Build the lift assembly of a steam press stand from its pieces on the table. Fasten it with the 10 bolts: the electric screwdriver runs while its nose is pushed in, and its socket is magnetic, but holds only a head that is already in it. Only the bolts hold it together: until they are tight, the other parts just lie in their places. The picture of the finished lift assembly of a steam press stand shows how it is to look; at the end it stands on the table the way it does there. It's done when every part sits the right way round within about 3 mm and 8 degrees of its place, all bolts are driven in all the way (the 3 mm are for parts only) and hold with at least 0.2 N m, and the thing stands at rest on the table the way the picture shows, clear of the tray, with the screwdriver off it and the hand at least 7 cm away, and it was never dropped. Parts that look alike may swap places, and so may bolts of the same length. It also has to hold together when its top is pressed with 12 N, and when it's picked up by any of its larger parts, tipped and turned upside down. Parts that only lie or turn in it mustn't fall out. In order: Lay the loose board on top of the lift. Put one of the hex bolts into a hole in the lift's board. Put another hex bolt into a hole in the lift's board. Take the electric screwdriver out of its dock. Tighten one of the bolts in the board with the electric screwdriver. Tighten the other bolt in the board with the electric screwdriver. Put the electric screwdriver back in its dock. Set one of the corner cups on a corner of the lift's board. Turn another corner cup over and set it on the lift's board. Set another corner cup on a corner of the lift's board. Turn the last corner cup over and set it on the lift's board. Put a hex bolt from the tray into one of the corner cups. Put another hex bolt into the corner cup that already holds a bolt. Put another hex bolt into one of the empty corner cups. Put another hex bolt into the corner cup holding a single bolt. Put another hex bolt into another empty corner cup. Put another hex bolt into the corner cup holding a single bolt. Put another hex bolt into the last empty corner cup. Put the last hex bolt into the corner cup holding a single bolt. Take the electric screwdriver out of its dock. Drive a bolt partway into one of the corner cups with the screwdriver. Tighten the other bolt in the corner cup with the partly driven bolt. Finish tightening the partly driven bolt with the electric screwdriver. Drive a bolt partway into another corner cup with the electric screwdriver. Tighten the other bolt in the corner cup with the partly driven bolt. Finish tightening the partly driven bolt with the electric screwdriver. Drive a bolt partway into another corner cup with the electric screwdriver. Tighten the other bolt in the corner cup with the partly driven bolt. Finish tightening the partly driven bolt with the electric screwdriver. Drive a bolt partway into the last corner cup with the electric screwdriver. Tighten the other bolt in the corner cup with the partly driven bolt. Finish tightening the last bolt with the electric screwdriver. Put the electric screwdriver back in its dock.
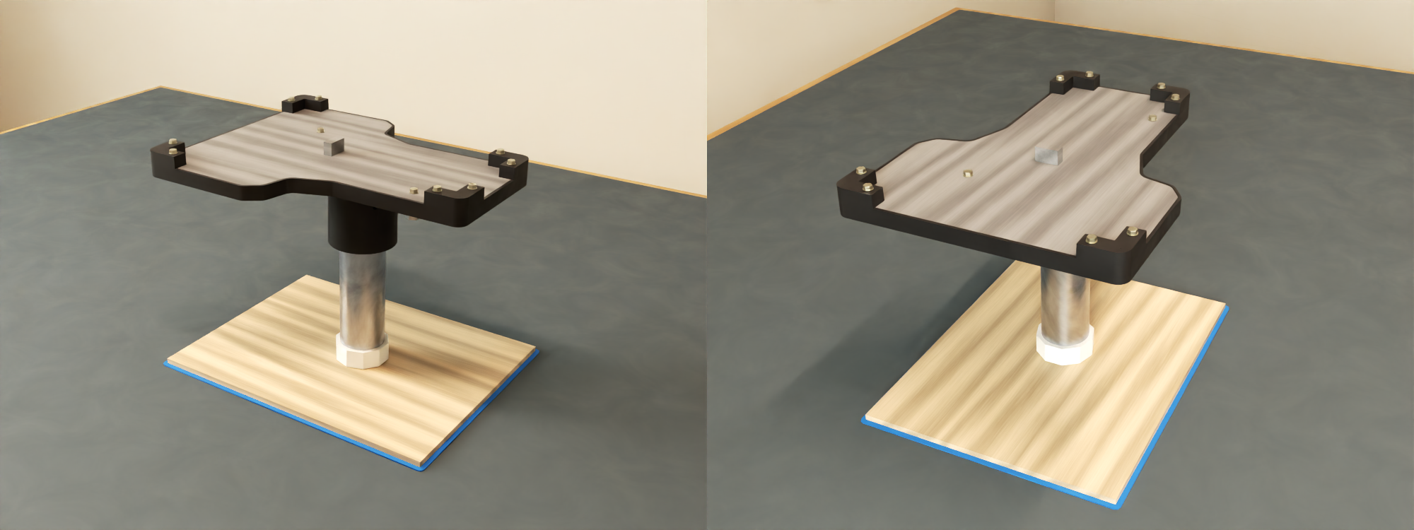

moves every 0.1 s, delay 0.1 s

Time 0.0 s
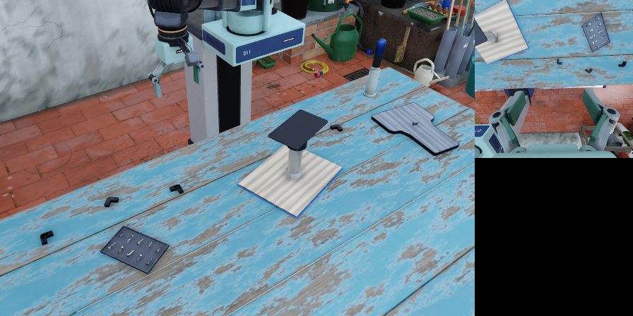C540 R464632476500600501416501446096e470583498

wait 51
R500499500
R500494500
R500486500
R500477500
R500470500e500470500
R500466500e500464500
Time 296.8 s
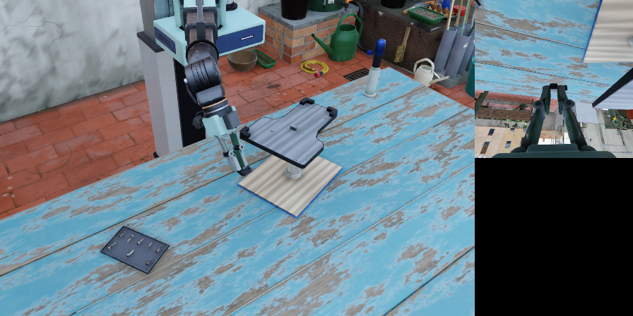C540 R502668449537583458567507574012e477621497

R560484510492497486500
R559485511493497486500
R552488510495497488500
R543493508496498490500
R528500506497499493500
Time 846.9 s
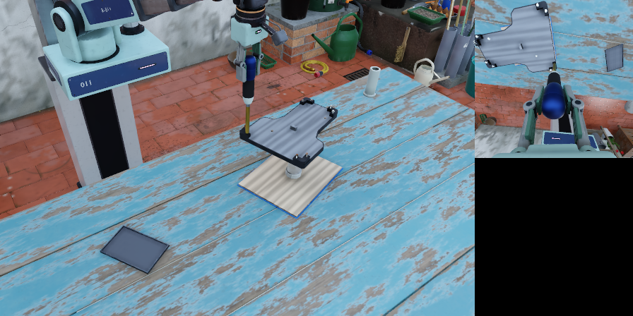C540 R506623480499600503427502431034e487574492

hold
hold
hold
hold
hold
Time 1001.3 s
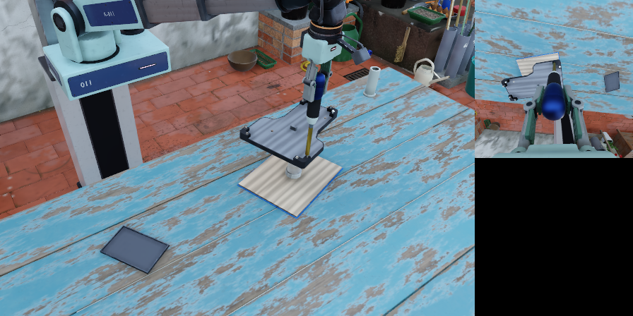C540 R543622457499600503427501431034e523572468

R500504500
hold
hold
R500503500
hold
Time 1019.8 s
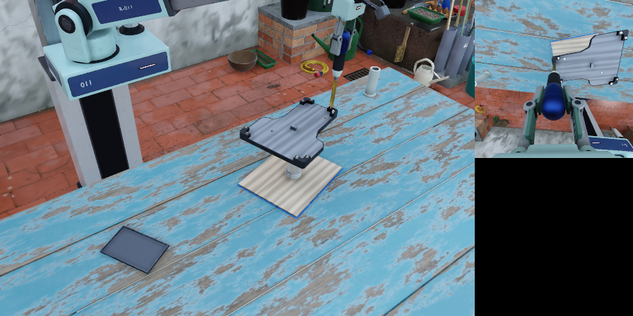C540 R567621511498600503427501432034e545571516

hold
R500504500
hold
hold
hold
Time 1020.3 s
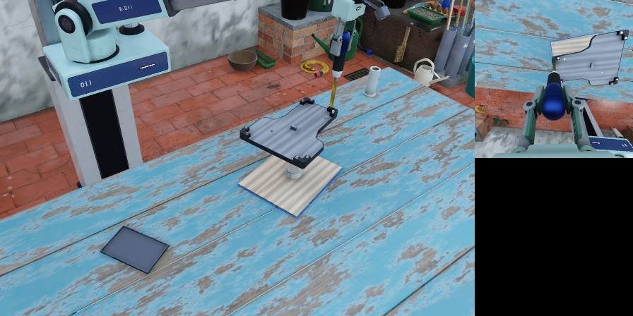C540 R567622511498600503427501432034e545572516

hold
hold
hold
hold
hold
hold
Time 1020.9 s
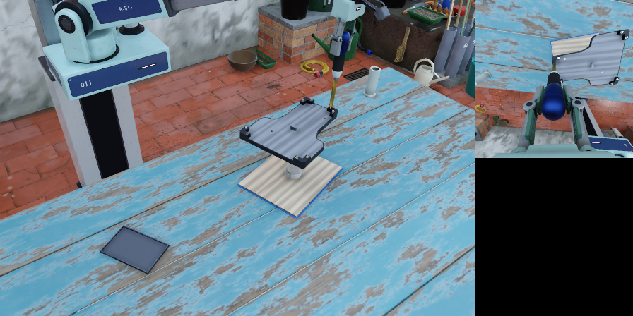C540 R567622511498600504427501432034e545572516

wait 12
R500502499
R500501499
R500499499
hold
R501499500
hold
R500498500
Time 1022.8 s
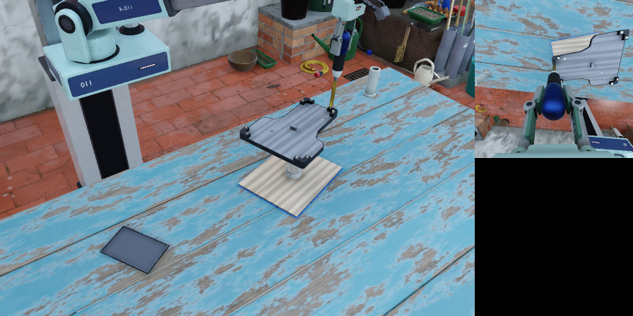C540 R567621511498600504427501432034e545572516

R500498501
hold
R501499502
hold
hold
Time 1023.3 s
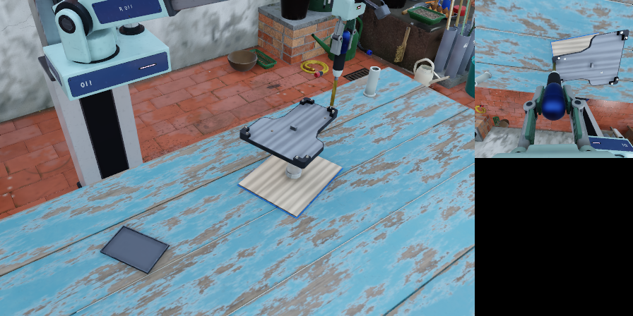C540 R568621511498600503427501432034e545571516

hold
hold
hold
R499499499
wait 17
R500499501
hold
hold
R500499501
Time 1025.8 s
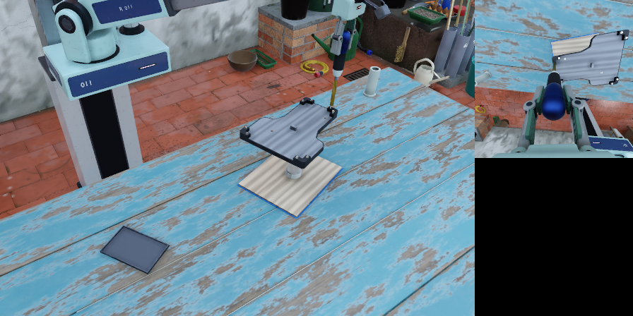C540 R568621511498600503427501432034e545571516

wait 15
R500500500
R500501500
hold
R500502500
R501503500
R501504500
R500504500
R500504500
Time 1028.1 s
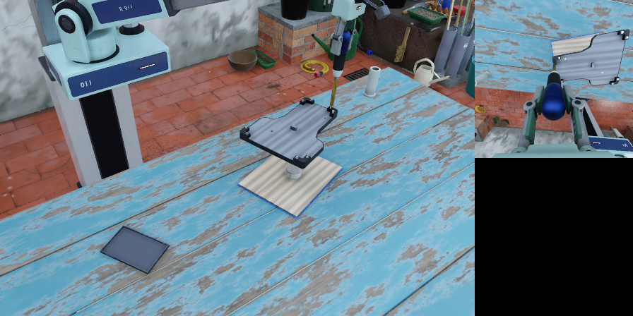C540 R568621512498600503427501432034e546572517

R500504500
hold
hold
R500502500
R500503500
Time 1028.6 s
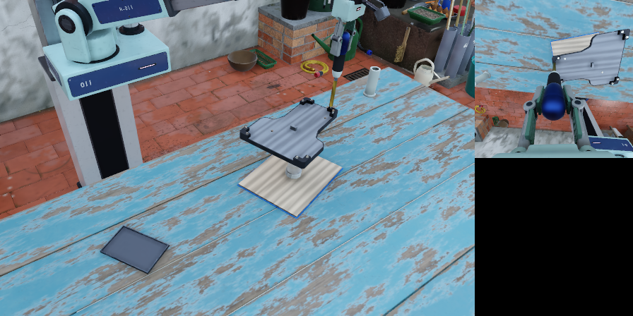C540 R567622512498600503427500432034e546572517

hold
hold
hold
hold
R502502500
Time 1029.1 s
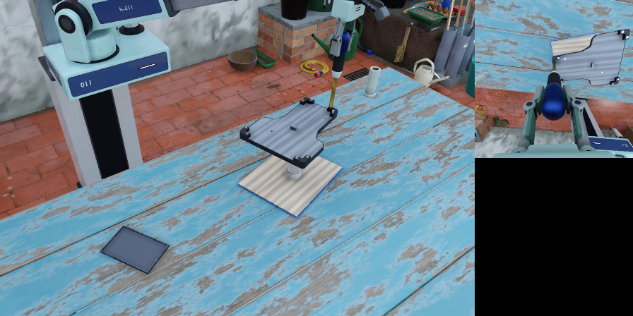C540 R567622512498600503427501432034e545572517

R502503501
hold
R501503501
R500503501
hold
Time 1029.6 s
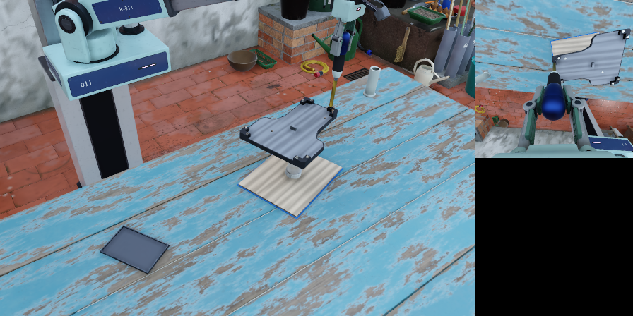C540 R568622512498600503427500432034e546572517

R499503500
hold
hold
hold
R501503500
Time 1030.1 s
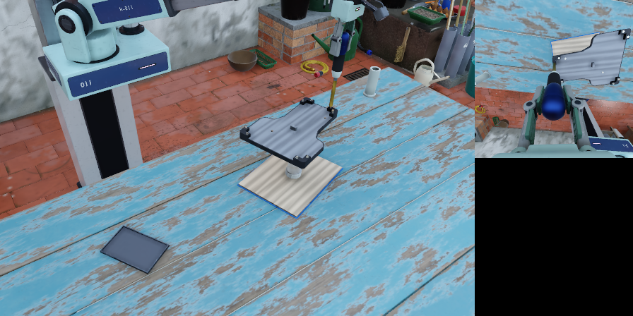C540 R567622512498600503427501432034e545573517

R501503499
hold
R501504499
hold
hold
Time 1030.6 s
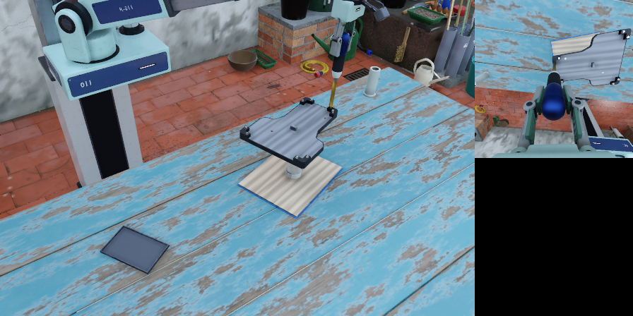C540 R567623512498600503427501432034e545573517

hold
hold
hold
hold
hold
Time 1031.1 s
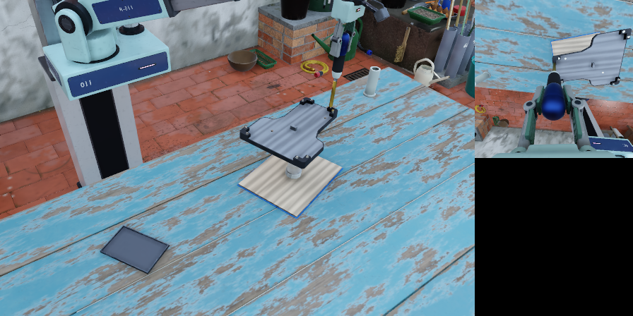C540 R567623512498600503427501432034e545573517

hold
hold
hold
hold
hold
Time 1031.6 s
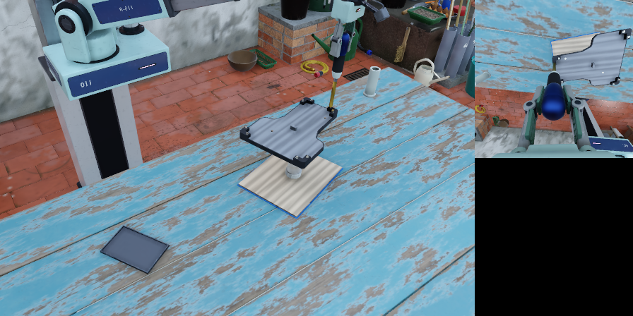C540 R567623512498600503427501432034e545573517

hold
hold
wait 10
R501501500
R501499500
R500496499
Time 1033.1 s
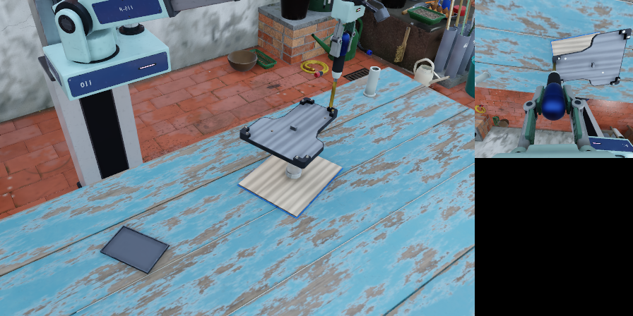C540 R568623512498600503427501432034e546573517

R500493499
R499491500
R499492500
R501495498
R503495495
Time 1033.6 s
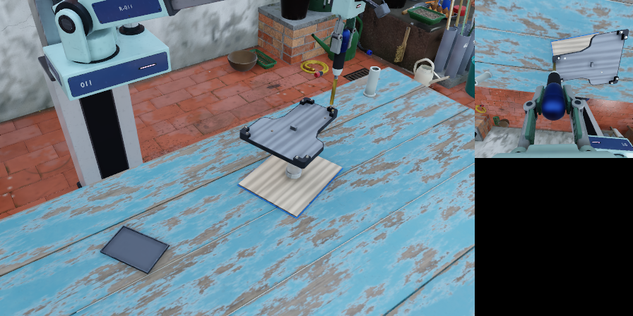C540 R567620512498600503427501432034e545571517

R504494489
R504495484
R504497481
R504498482
R503499488
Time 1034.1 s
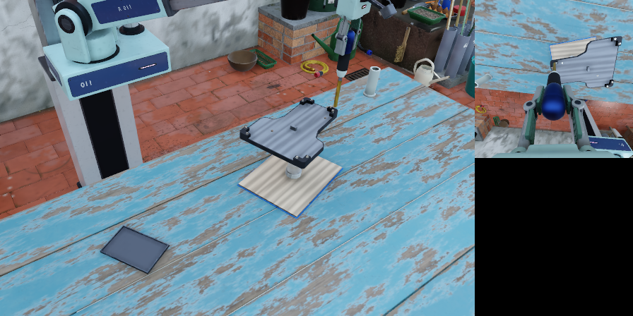C540 R569619506498600503427501432034e547569512

R502499494
hold
R500499499
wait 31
R498499502
R497500504
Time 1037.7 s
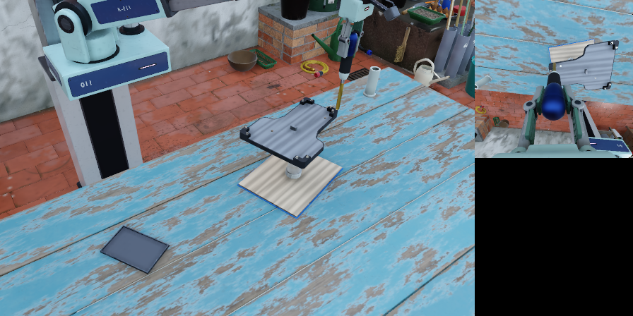C540 R570619503498600503427501432034e548569509

R495501505
R495502505
R495502504
R497502503
hold
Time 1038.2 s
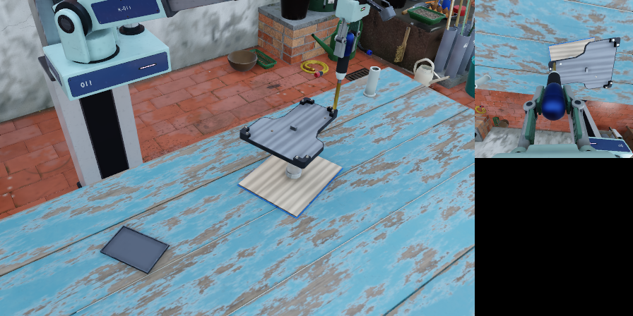C540 R568620505498600503427501432034e546570511

R499501500
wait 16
R500499501
hold
hold
hold
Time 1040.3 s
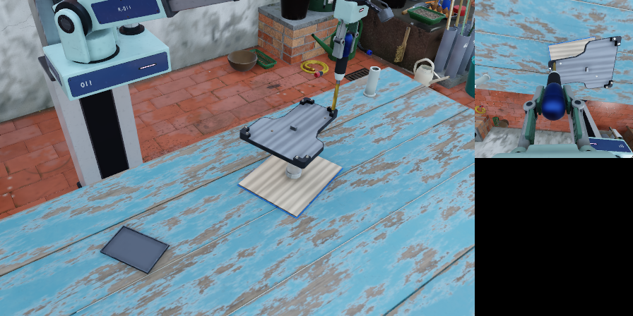C540 R568620505498600503427501432034e546571511

R499499500
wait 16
R500500500
hold
R500501500
R500501501
R500501501
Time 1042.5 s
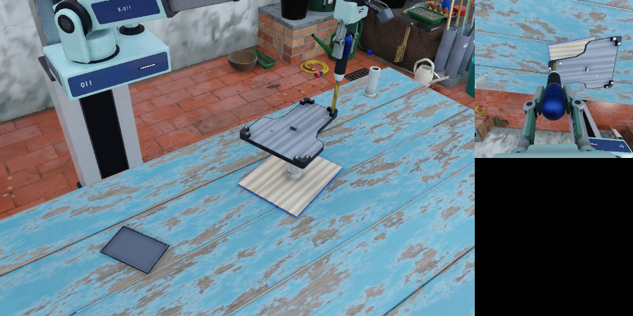C540 R568621505498600503427501432034e545571511

R500501501
R499501500
R499502500
hold
R501503500
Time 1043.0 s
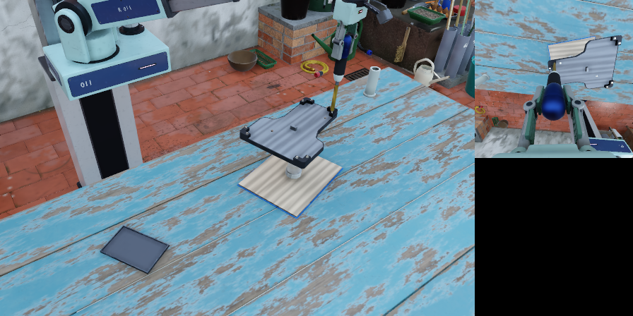C540 R567621506498600503427501432034e545572511

hold
R501503500
R501503500
hold
hold
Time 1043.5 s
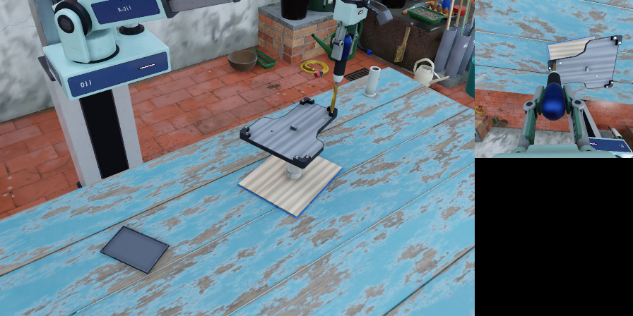C540 R567622506498600503427500432034e546572511

hold
hold
hold
R502503500
hold
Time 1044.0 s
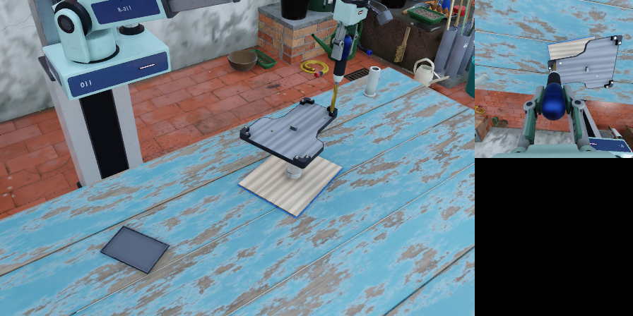C540 R567622506498600503427500432034e546572511

hold
hold
R501503501
hold
hold
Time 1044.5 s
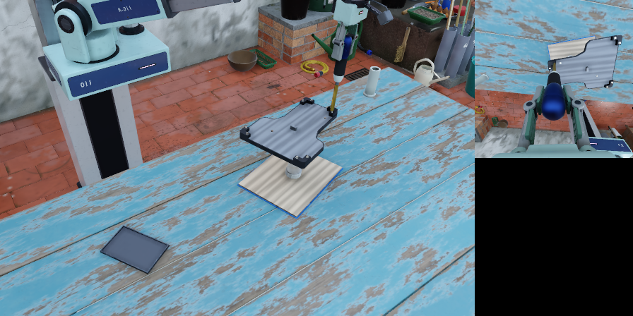C540 R567622506497600503427500432034e546572511

R500503501
hold
R500503500
hold
R501504500
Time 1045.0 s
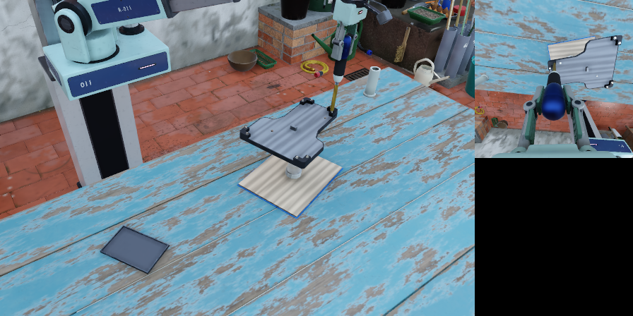C540 R567622506498600503427500432034e546572512

hold
hold
hold
R501504501
hold
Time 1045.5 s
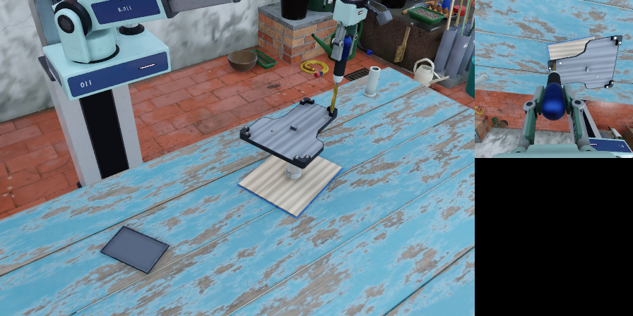C540 R567622506498600503427500432034e546572512

hold
hold
R501504500
hold
hold
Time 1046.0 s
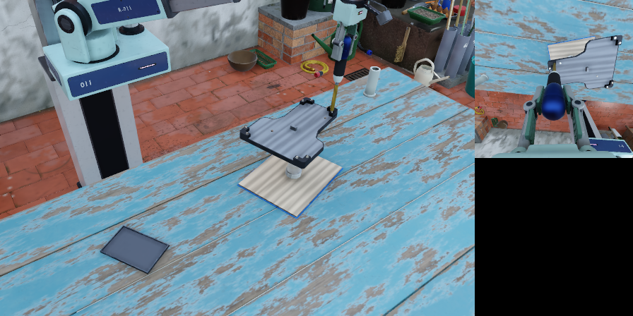C540 R567622506498600502427500432034e546572512

hold
R501504500
R501505500
hold
hold
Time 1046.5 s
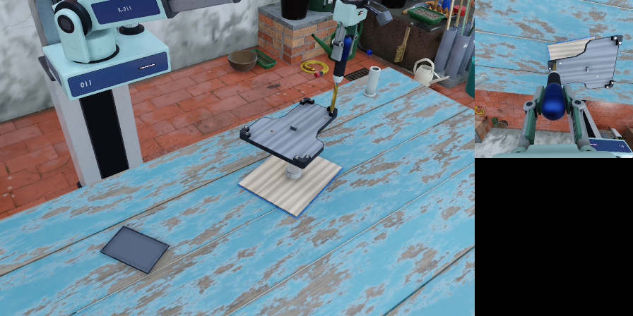C540 R567623506498600503427500432034e546573512

hold
R502504500
hold
hold
R501505501
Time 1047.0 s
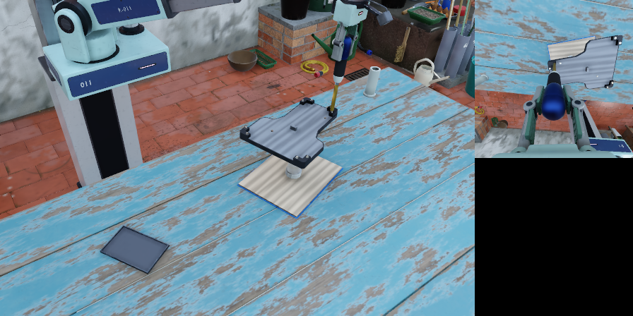C540 R567622506497600503427500432034e546573512

R501505500
R501500500500500500500
hold
R501501500500500499500
hold
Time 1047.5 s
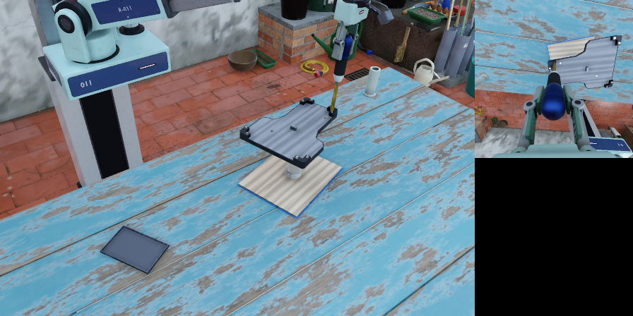C540 R568622506497600503427499432034e546572512

hold
hold
hold
R501502500
R501501500
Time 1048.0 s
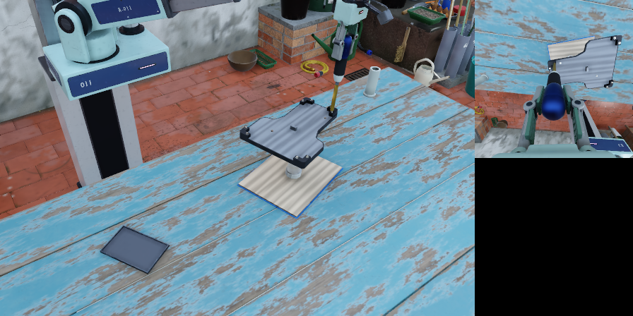C540 R567622506497600503427500432034e546572512

hold
R501501499
R501500499
hold
R501500500
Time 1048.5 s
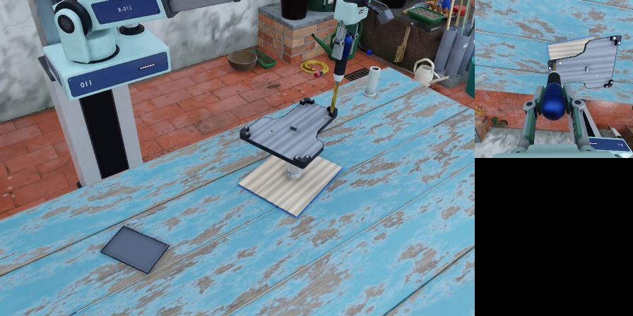C540 R568621506497600503427500432034e546572512

R501499500501500499500
hold
R498497500
hold
R499498500
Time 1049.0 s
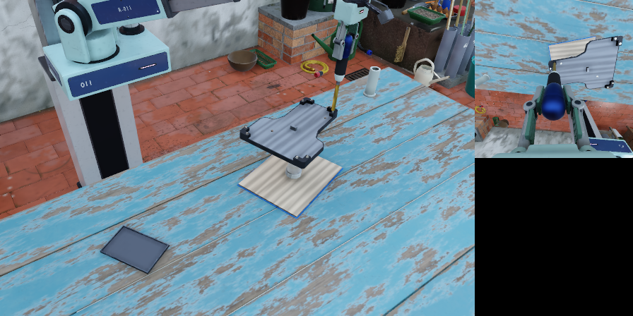C540 R568621506498600503427501432034e546571511

hold
hold
hold
hold
hold
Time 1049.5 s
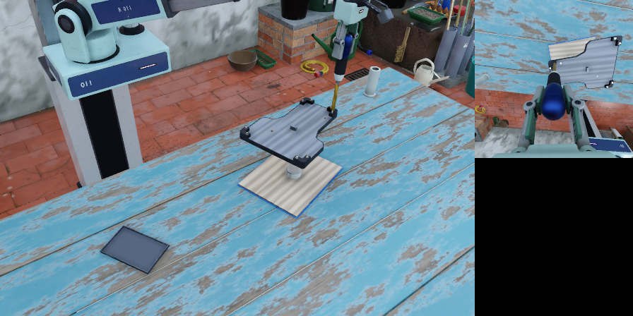C540 R568621505498600503427501432034e546571511

hold
hold
hold
hold
hold
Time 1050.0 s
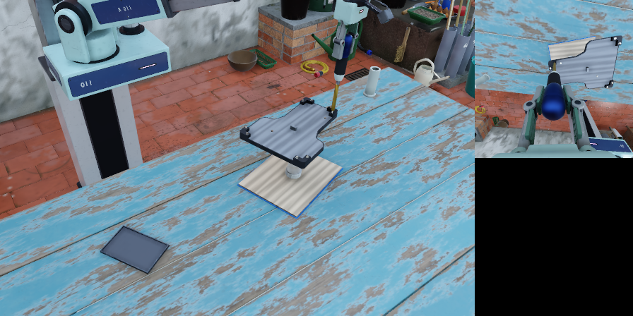C540 R568621505498600503427501432034e546571511

hold
hold
hold
hold
hold
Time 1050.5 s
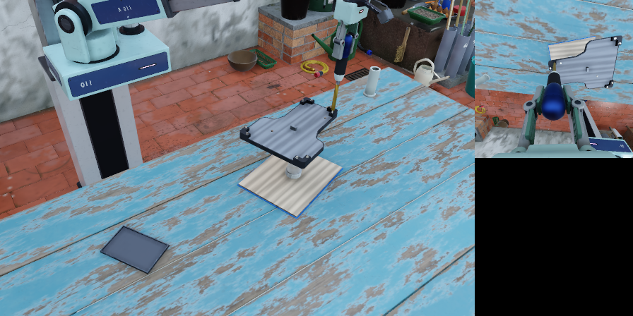C540 R568621505498600503427501432034e546571511

hold
hold
hold
hold
hold
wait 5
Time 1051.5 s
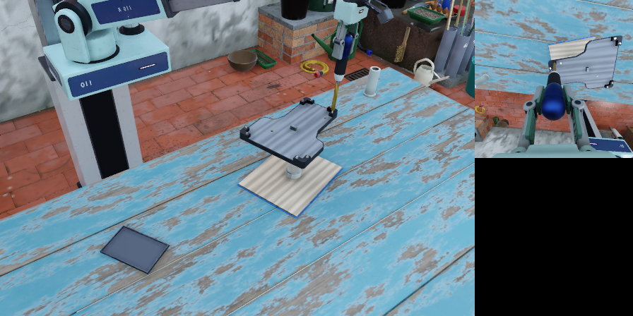C540 R568621505498600503427501432034e546571511

hold
hold
hold
hold
hold
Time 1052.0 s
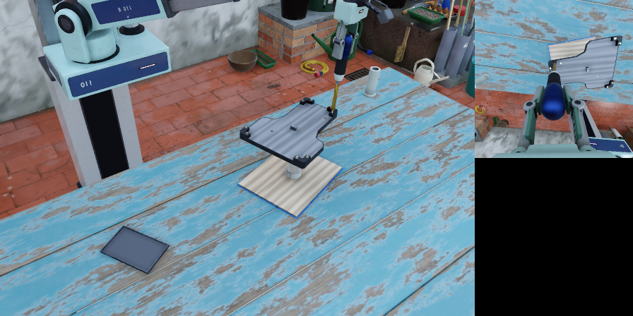C540 R568621505498600503427501432034e546571511

hold
hold
hold
hold
hold
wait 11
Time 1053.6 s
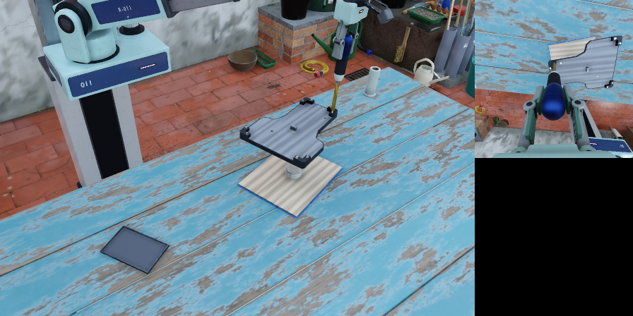C540 R568621505498600503427501432034e546571511

hold
hold
hold
hold
hold
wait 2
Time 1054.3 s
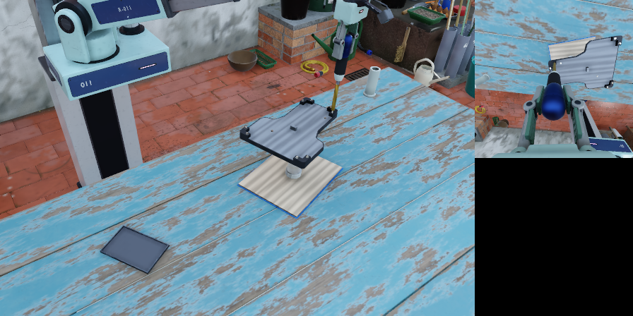C540 R568621505498600503427501432034e546571511

hold
hold
hold
hold
hold
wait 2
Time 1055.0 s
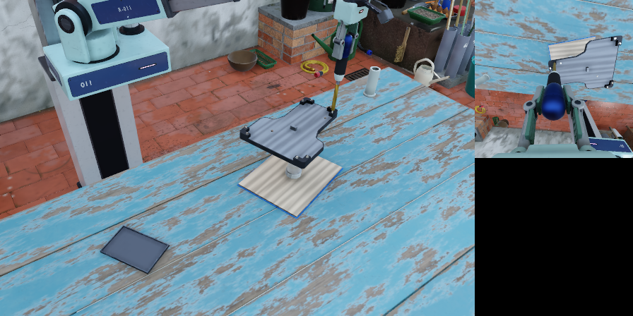C540 R568621505498600503427501432034e546571511

hold
hold
hold
hold
hold
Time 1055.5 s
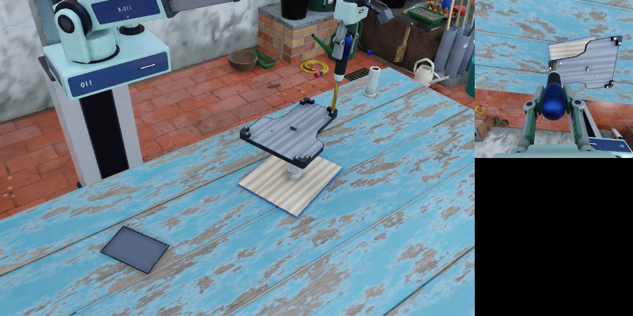C540 R568621505498600503427501432034e546571511

hold
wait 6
R500498501
hold
R501498501
hold
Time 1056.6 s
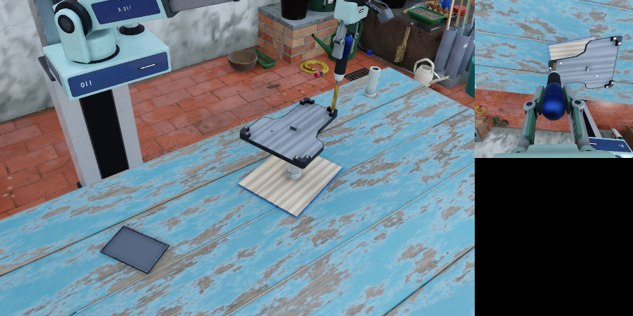C540 R568621506498600503427501432034e546571511

R502498500
R502498500
hold
hold
hold
